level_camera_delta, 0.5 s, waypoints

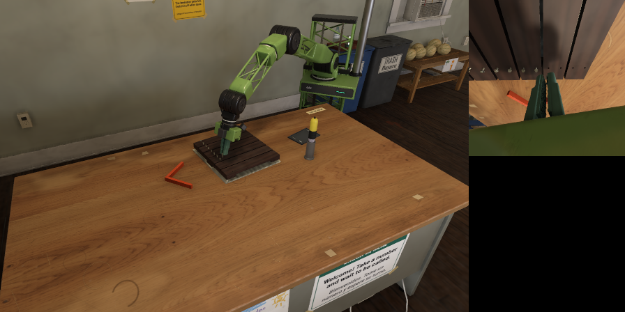R -54 798 1194, -18 97 -17, 75 2 -67, 6. Base. Camera 876, 0 56 83, 100 1 0

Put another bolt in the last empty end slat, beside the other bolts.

R501512498498501502494 B500500500
